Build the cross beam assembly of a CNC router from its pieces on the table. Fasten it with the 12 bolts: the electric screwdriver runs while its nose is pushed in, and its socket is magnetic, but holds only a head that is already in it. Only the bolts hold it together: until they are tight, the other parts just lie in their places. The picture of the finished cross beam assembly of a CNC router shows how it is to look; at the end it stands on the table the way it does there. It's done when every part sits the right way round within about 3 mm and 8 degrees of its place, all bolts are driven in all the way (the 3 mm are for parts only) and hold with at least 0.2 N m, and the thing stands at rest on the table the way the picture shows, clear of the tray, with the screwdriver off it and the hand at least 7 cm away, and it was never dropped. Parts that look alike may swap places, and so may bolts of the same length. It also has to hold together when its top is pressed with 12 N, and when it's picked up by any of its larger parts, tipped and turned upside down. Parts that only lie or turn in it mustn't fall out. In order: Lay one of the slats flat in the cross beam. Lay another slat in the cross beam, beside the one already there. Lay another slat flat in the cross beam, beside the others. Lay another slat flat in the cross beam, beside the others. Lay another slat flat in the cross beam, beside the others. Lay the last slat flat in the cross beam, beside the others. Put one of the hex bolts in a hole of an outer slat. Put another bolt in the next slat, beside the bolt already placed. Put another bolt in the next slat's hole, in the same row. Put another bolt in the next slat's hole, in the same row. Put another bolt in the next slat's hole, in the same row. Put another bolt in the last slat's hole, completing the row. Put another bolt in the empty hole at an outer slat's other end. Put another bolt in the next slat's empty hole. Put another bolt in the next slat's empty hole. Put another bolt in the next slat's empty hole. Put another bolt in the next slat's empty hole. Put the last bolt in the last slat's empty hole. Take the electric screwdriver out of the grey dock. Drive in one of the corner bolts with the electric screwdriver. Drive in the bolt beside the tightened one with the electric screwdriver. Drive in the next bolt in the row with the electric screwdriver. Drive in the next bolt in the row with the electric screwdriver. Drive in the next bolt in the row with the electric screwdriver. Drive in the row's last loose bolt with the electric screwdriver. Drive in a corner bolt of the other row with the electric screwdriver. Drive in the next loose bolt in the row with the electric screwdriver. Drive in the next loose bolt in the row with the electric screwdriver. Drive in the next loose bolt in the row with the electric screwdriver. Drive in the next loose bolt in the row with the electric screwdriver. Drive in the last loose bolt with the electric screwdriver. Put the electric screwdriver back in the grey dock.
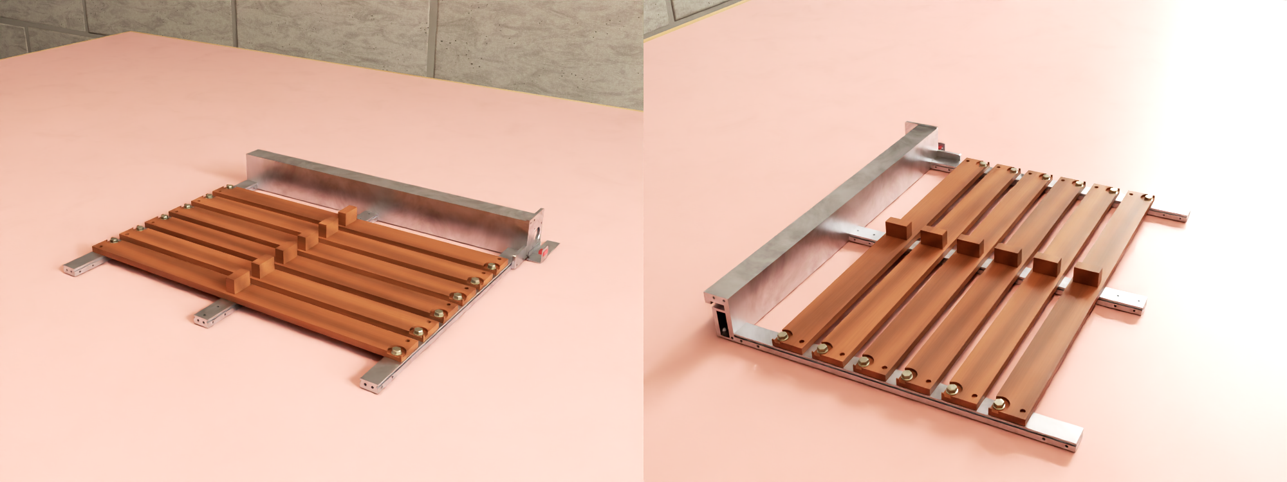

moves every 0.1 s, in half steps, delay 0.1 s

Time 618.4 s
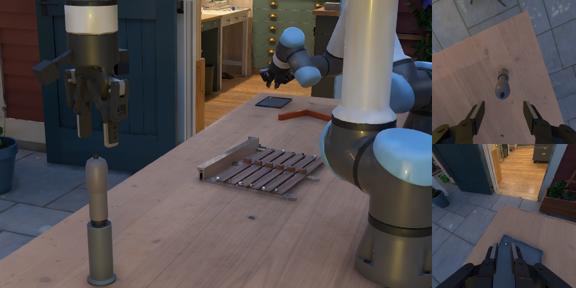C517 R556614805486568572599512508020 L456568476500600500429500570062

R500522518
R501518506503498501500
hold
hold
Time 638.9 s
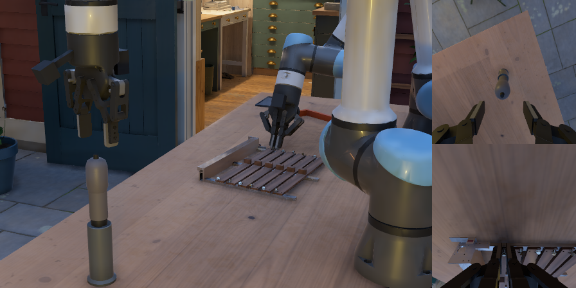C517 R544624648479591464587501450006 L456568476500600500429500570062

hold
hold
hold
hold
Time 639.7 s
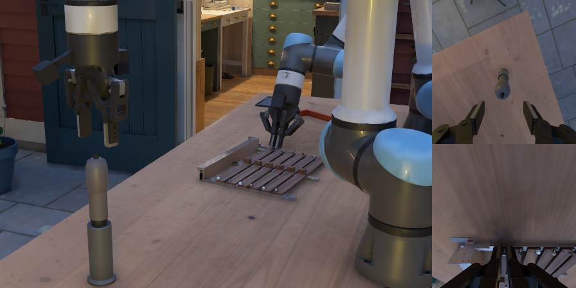C517 R544624648479591464587501450006 L456568476500600500429500570062

hold
hold
hold
hold
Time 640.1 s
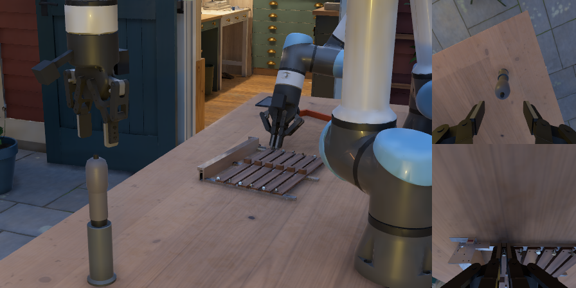C517 R544624648479591464587501450006 L456568476500600500429500570062

hold
hold
hold
hold
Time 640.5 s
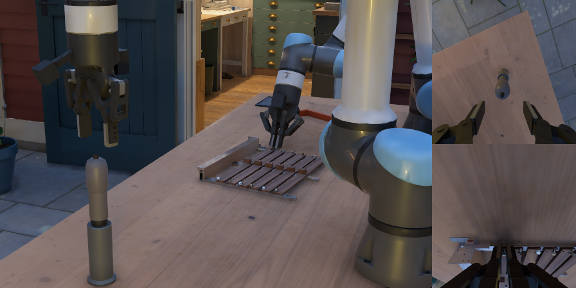C517 R544624648479591464587501450006 L456568476500600500429500570062

hold
hold
hold
hold
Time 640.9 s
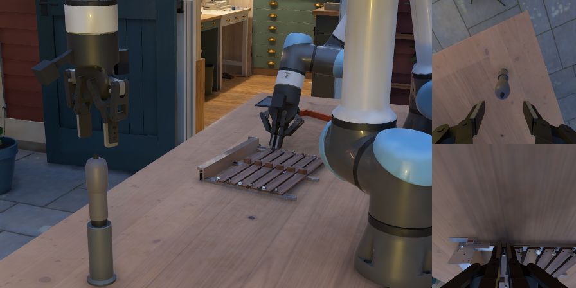C517 R544624648479591464587501450006 L456568476500600500429500570062

hold
hold
hold
hold
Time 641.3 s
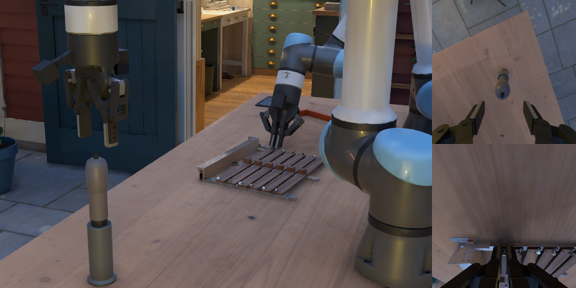C517 R544624648479591464587501450006 L456568476500600500429500570062

hold
hold
hold
hold
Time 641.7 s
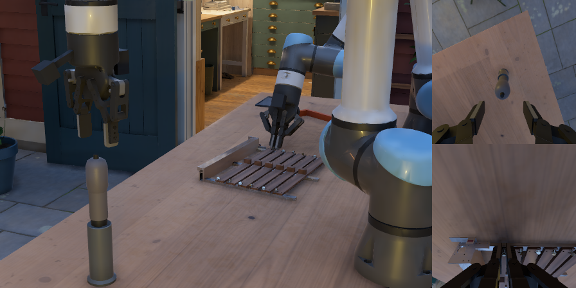C517 R544624648479591464587501450006 L456568476500600500429500570062

hold
hold
hold
hold
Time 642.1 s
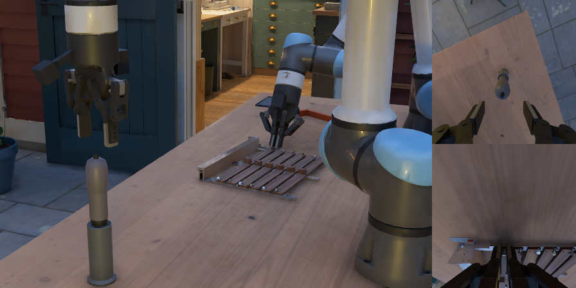C517 R544624648479591464587501450006 L456568476500600500429500570062

hold
hold
hold
hold
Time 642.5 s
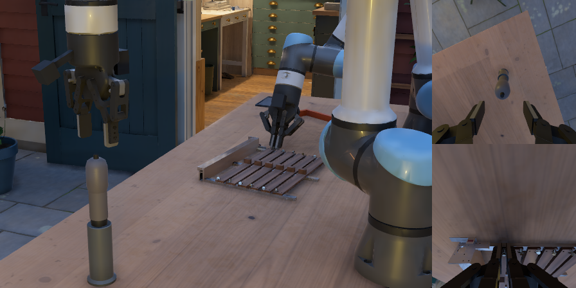C517 R544624648479591464587501450006 L456568476500600500429500570062

hold
hold
hold
hold
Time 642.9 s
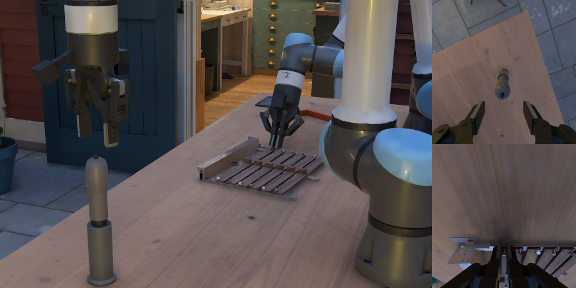C517 R544624648479591464587501450006 L456568476500600500429500570062

hold
R500500500500500500514
R500500500500500500506
hold
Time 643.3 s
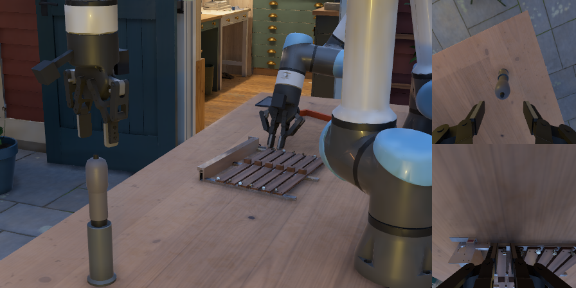C517 R544624648479591464587501450020 L456568476500600500429500570062

hold
R500498500
R500490500
R500482500
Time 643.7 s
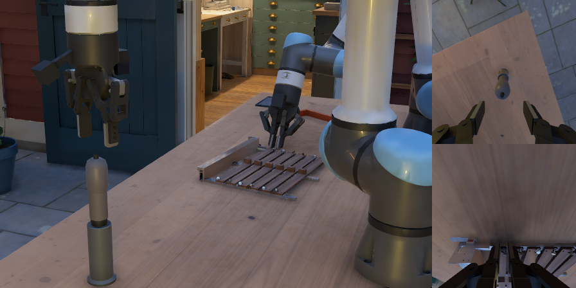C517 R544623648479591464587501450012 L456568476500600500429500570062

R500478500
R502472495502496499500
R509464481505488497500
R514460469513476494496
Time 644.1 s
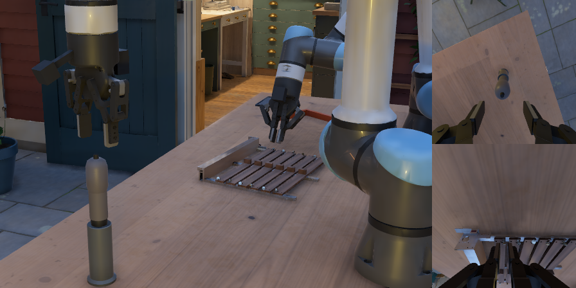C517 R544618647480591464588501452012 L456568476500600500429500570062

R519468460522458490500
R522478458531446490500
R521488461534442493500
R519490465533440495500
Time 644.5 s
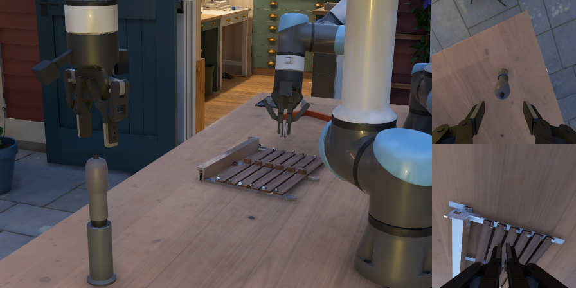C517 R549612639494597478598502483006 L456568476500600500429500570062

R515494466533440500500
R514496469533442504500
R513498467534442506500
R512498465532442511500
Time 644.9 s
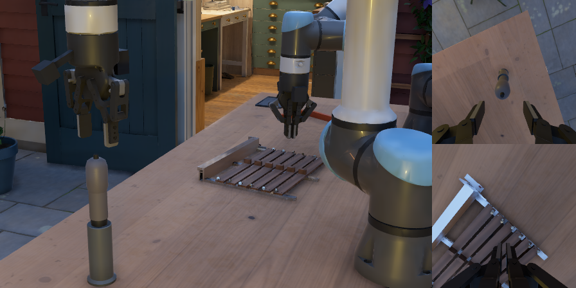C517 R552611632498600502596501528006 L456568476500600500429501570062

R512500465529442515500
R513500467528442518500
R512500465525442521500
R512500465523442525500
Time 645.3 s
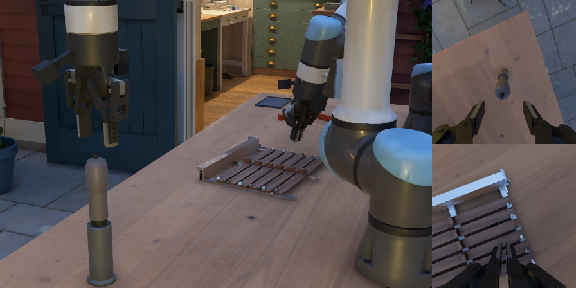C517 R555611624482596520574501567006 L456568476500600500429500570062

R512500464520442528500
R514502460516442530500
R515506457514444531500
R515514457509450529500
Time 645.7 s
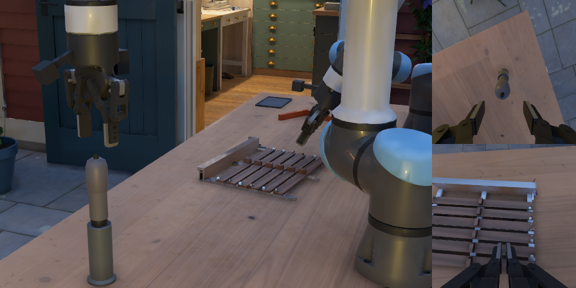C517 R558611616454587519539501592006 L456568476500600500429500570062

R515524457505458524500
R512532465502468519500
R506540480501484511500
R502540490
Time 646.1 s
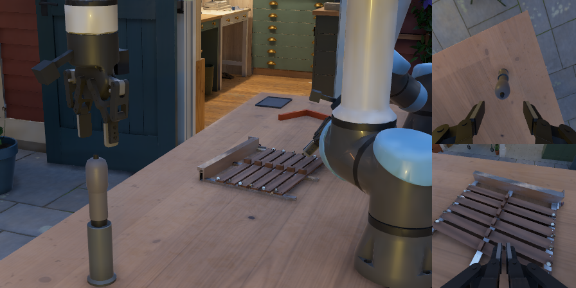C517 R561616608437577507511500599006 L456568476500600500429500570062

R501530497
R500518500
R498508501
hold
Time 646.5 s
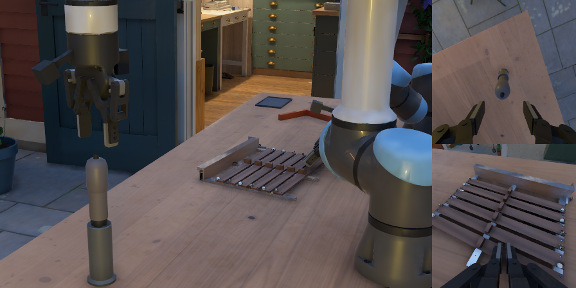C517 R561621607436577507511501599006 L456568476500600500429500570062

hold
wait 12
L500502500
L499506498
L498514496500500500492
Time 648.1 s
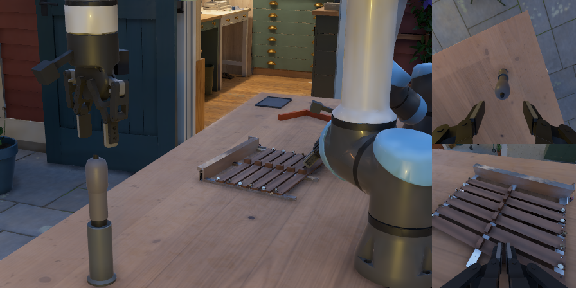C517 R561621607436577506511501599006 L456569476500600500429500570062

L498524496
L497534495
L499542494
L500546496
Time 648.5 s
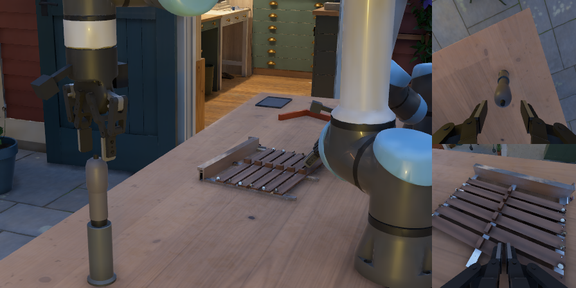C517 R561621607436577506511501599006 L456575475501600500429500570054

L501542497
L502536499
L502528499
L500522500
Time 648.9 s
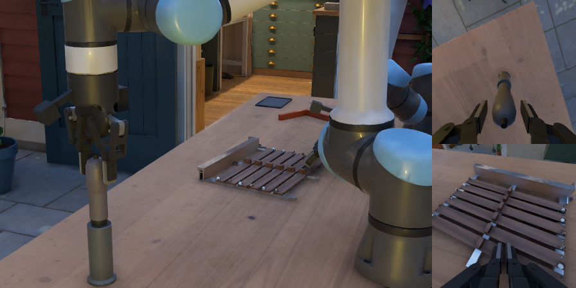C517 R561621607436577506511501599006 L456583475501600500429500570054

L500514500
L498508501
hold
hold
